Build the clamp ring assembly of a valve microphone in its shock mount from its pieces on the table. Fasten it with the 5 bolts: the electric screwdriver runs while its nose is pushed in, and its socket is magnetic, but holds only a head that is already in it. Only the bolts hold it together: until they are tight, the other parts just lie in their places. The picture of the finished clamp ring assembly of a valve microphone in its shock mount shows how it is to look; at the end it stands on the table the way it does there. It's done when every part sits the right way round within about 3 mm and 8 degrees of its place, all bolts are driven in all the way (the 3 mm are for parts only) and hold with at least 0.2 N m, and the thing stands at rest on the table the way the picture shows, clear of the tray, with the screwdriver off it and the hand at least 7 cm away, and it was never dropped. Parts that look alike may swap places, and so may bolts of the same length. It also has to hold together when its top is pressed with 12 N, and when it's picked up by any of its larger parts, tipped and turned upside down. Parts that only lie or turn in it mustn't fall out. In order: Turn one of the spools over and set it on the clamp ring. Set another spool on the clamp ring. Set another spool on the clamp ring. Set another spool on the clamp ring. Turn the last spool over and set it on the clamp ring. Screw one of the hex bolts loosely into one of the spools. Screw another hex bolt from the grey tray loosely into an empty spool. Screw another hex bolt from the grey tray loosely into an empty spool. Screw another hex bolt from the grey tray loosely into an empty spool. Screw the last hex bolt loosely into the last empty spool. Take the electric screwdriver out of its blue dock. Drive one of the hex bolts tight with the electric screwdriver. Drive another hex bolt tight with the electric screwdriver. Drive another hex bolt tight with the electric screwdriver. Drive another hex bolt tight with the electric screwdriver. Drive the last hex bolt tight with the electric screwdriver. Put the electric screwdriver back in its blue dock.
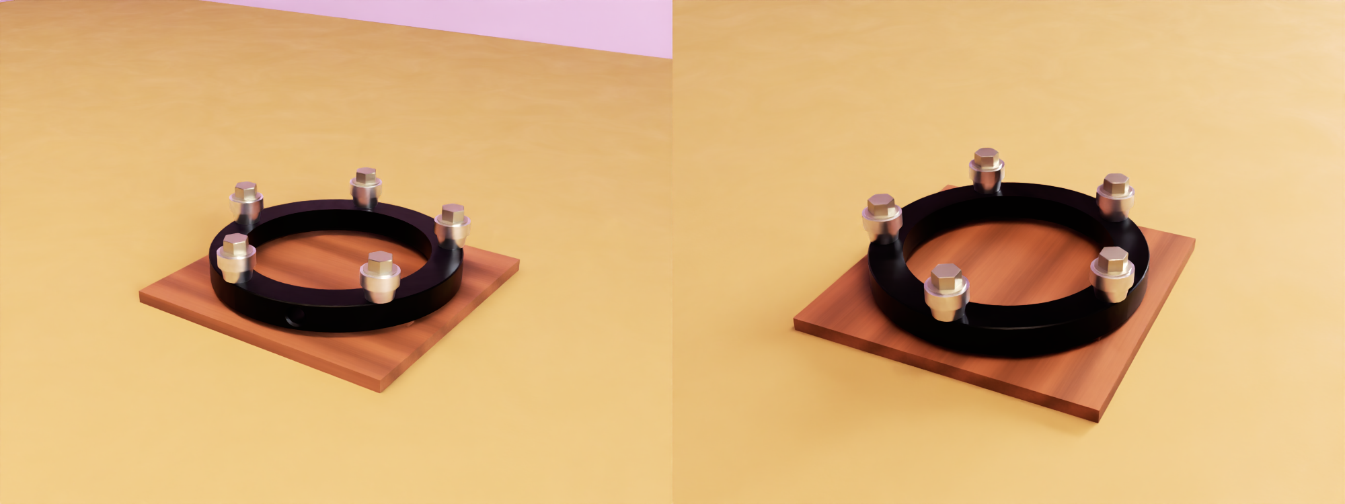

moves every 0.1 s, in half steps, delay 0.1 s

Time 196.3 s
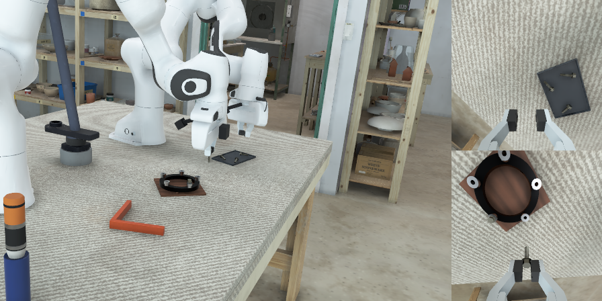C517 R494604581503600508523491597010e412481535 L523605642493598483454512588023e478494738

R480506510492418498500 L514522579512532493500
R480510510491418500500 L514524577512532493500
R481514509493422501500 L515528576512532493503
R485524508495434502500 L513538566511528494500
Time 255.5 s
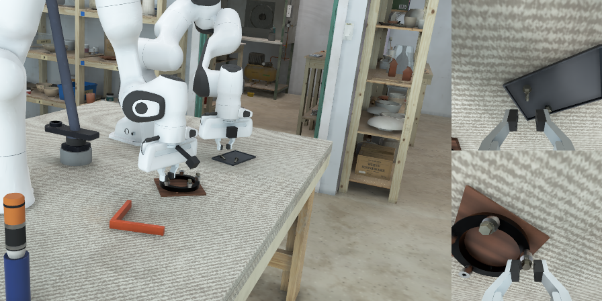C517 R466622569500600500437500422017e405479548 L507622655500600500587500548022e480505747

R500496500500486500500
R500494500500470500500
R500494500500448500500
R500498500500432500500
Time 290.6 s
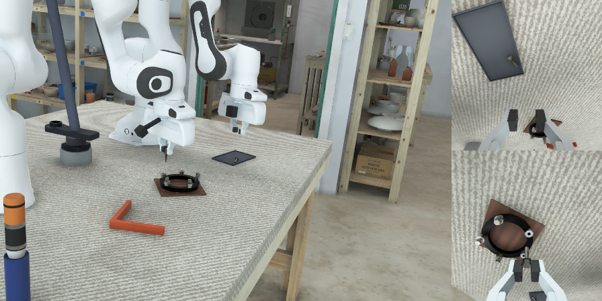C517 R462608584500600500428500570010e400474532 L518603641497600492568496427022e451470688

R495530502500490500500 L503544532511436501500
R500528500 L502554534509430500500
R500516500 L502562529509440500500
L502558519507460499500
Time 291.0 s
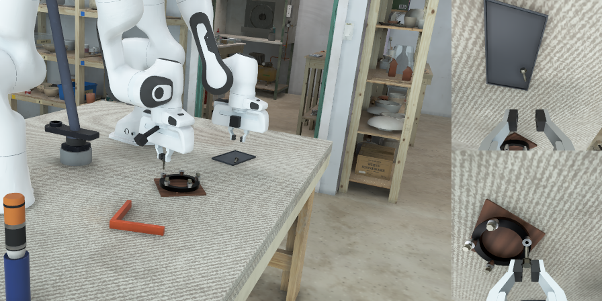C517 R461614584500600500424500565010e406477531 L518613647500600498593499464022e445475666

L500548509503482499500
L501530503
L500514500500500500500
hold
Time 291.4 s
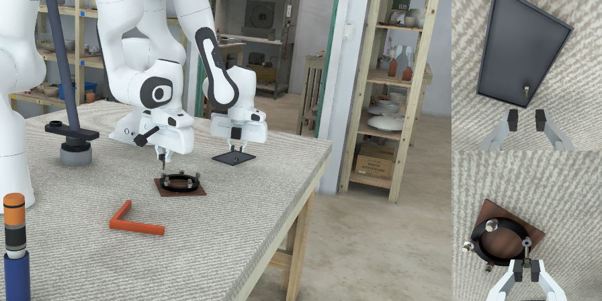C517 R461614584500600500424500565010e407478531 L519621649500600500597500477022e448482653

hold
hold
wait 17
R500504500
R500506500
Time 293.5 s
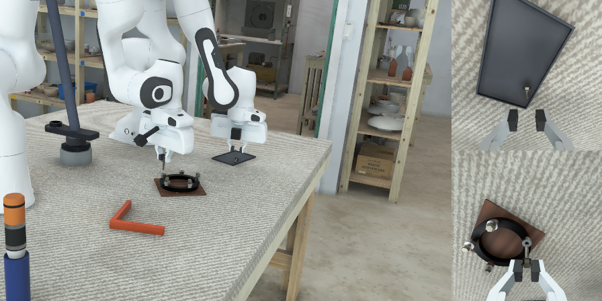C517 R461614584500600500424500565010e407478530 L518621649500600500597500477022e448482653

R500508500
R502508501
R502508501
R499506502
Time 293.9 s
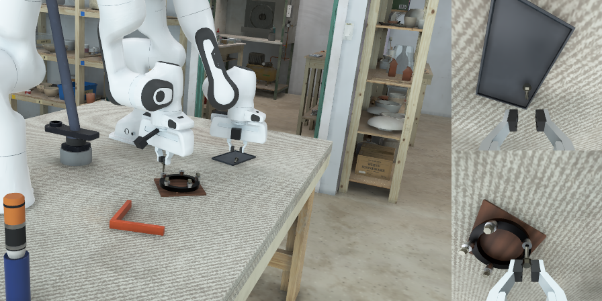C517 R461615584500600500424500565010e408479530 L518621649500600500597500477022e448482653

R500504500
R503504499
R502502501
hold
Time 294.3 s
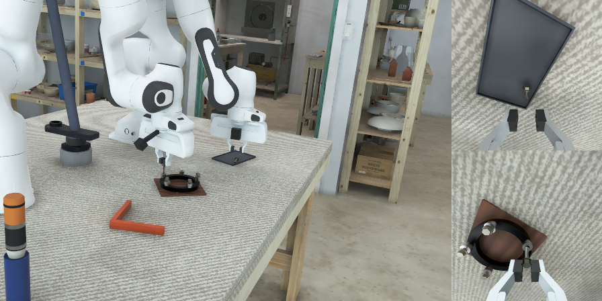C517 R462616584500600500424500565010e410479530 L518621649500600500597500477022e448482653

R498500504
R497500501
R496502498
hold
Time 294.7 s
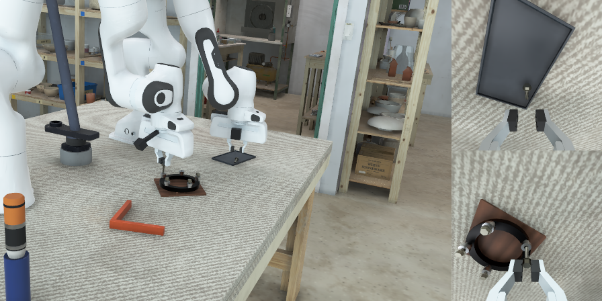C517 R461616585500600500424500565010e410479530 L518621649500600500597500477022e448482653

R501502498
R503500499
R503500499
R504500502
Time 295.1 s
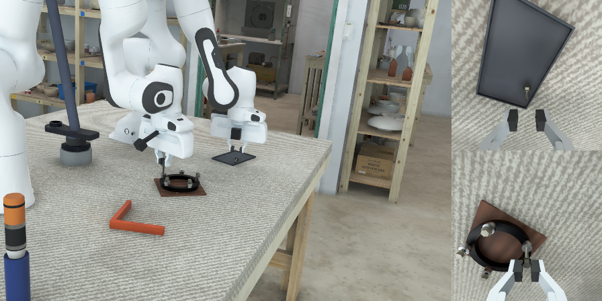C517 R461617584500600500424500565010e410479530 L518621649500600500597500477022e448482653

hold
R501502503
R497504501
R496506498
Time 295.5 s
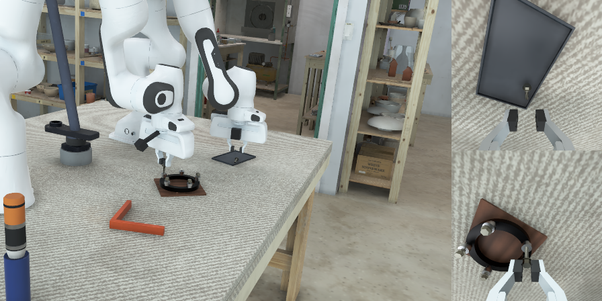C517 R462617585500600500424500565010e410480530 L518621649500600500597500477022e448482653

R499508497
R501508498
R500506500
hold
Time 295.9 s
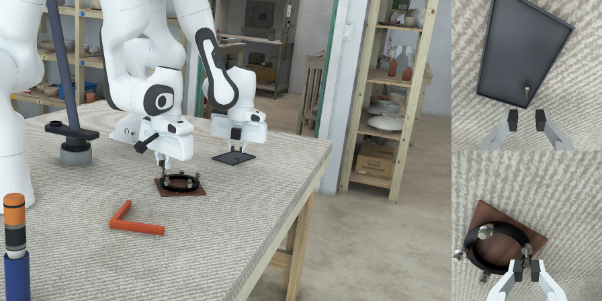C517 R461619584500600500424500565010e412481530 L518621649500600500597500477022e448482653

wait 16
R500502500
R499506497
R499510497
R500510500
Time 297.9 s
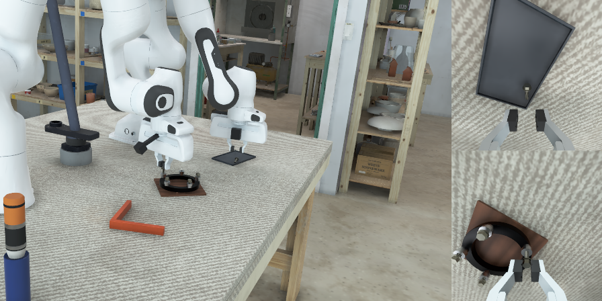C517 R461619584500600500424500565010e412481530 L518621649500600500597500477022e448482653

hold
R500504500
hold
R500504500
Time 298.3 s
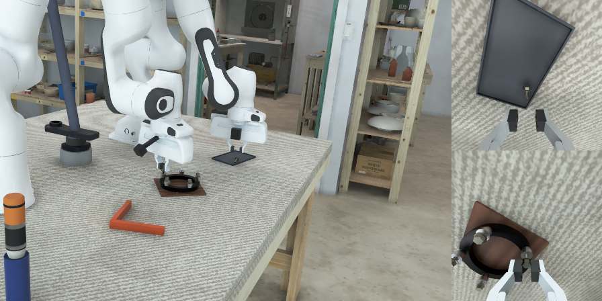C517 R461621584500600500424500565010e414482531 L518621649500600500597500477022e448482653

R500504500
hold
hold
hold
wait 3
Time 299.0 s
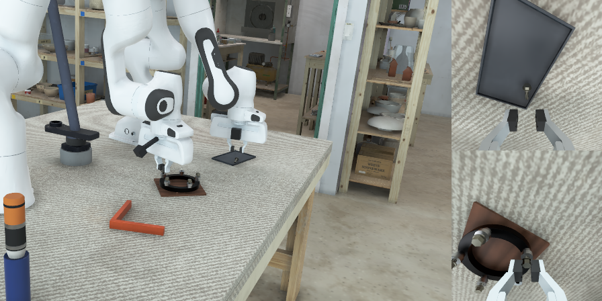C517 R461621584500600500424500565010e414482531 L518621649500600500597500477022e448482653

Re508506484
hold
hold
R500502500
hold
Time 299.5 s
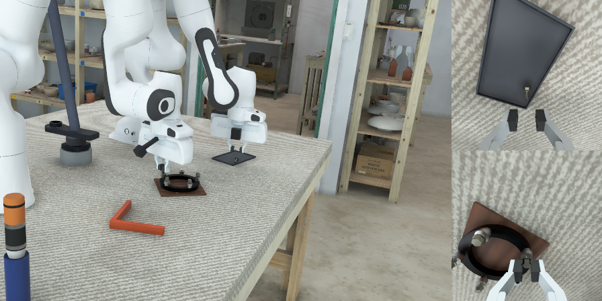C517 R461621584500600500424500565010e415483529 L518621649500600500597500477022e448482653

hold
hold
hold
hold
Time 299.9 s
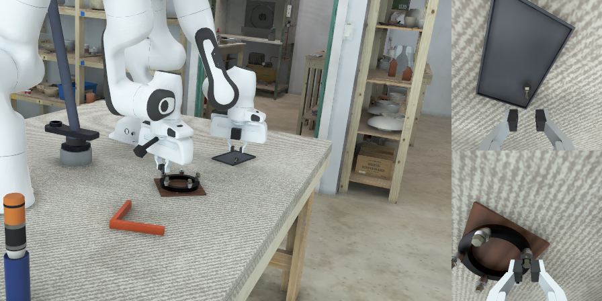C517 R461621584500600500424500565010e415483528 L518621649500600500597500477022e448482653

hold
hold
hold
hold
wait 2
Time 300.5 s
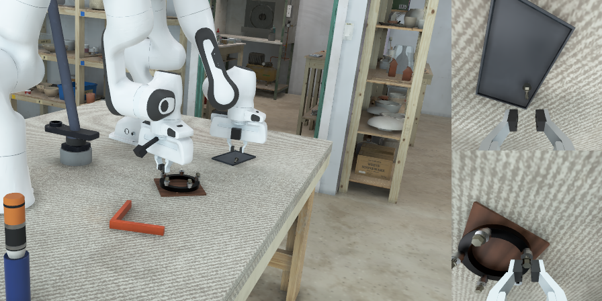C517 R461621584500600500424500565010e415483529 L518621649500600500597500477022e448482653

R500504500500504500500
R500504500500530500500
R500502500500560500500
R500502500500576500500
R500502500500578500500
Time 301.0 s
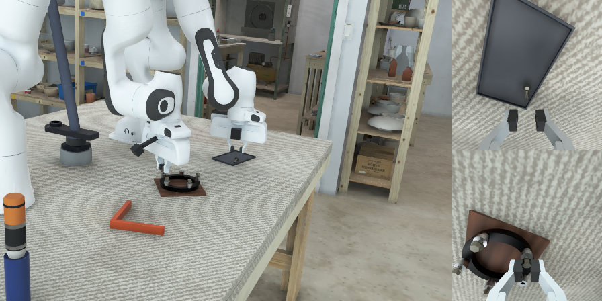C517 R461621584500600500440500580010e414483530 L518621649500600500597500477022e448482653

R500504500500578500500
R498502499500578500500
R498502499500578500500
R498502499500578500500
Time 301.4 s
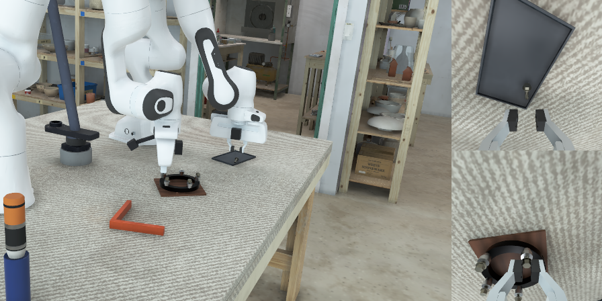C517 R461621584500600500486500599010e413481534 L518621649500600500597500477022e448482653

R500504500499580502500
R500504500499580502500
R498504499500578500500
R498502499500578500500
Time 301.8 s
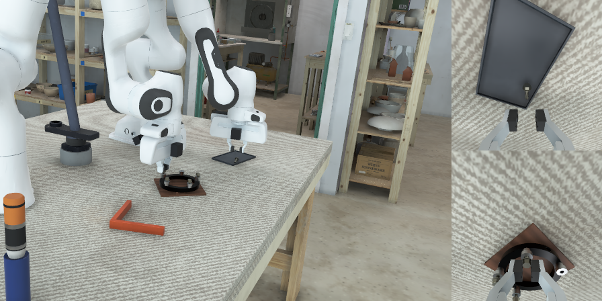C517 R461621584499600500550500586010e411481537 L518621649500600500597500477022e448482653

R498502499500578500500
R498504499499578502500
R498504499499578502500
R498504499499580502500
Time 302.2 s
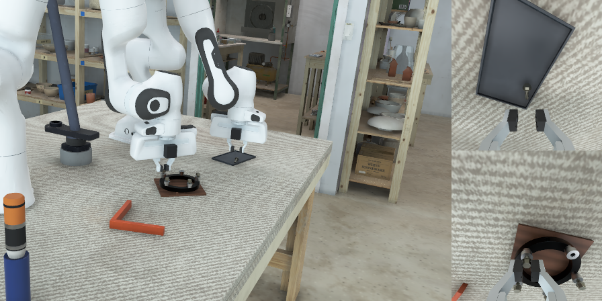C517 R461621584500600501589500545010e410480541 L518621649500600500597500477022e448482653

R498502499498578499500
R498502499498578499500
R498504499499578502500
R498504499499578502500
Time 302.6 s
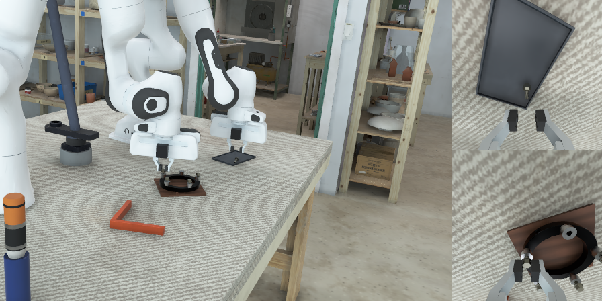C517 R461621584501600500599499488010e408480544 L518621649500600500597500477022e448482653

R498502499499578502500
R498504499500578500500
R498504499500578500500
R498504499499578502500
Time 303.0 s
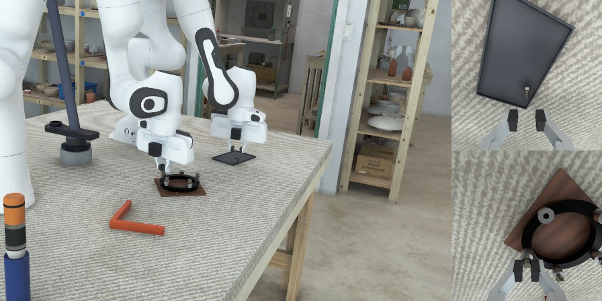C517 R461622584500600501576500435010e406479547 L518621649500600500597500477022e448482653

R498504499499578502500
R498504499500578500500
R498504499500578500500
R498504499499580502500
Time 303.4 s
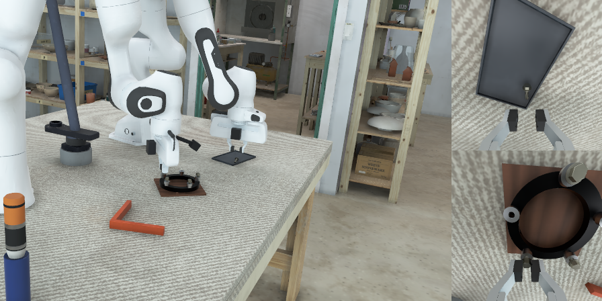C517 R461622584501600500528500404010e405479550 L518621649500600500597500477022e448482653

R498504499499580502500
R498502499500578500500
R498504499500576500514
R498504499500554500507
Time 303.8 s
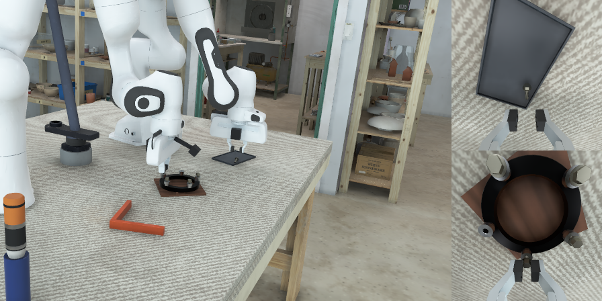C517 R461622584501600500470500405010e403479553 L518622649500600500597500477022e448482653

R500504500499524502500
R500502500
hold
R500498500500488500500
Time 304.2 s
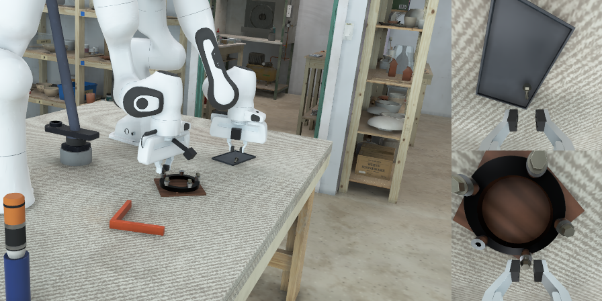C517 R461622584500600499447499415017e402480555 L518621649500600500597500477022e448482653

R500498500501472498500
R500498500502452501500
R500500500500434500500
R502500501500424500500
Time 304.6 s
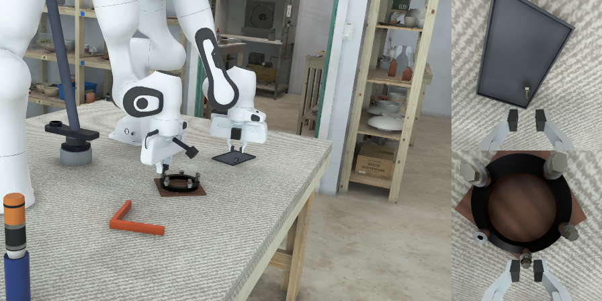C517 R461622584500600500464500407017e403479553 L518621649500600500597500477022e448482653

R499500502500422500500
R500500500500424500500
R500500500500424500500
R501500498500424500500
